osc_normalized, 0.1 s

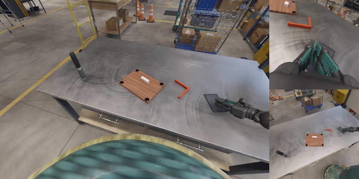R 611 -446 70, 69 52 -50, 60 -80 -1, 6. Camera 126 14 663, 63 12 -77, 19 -98 0

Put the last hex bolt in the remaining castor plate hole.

[0.042, 0.093, 0.015, 0.004, 0.017, -0.029, 1.00]
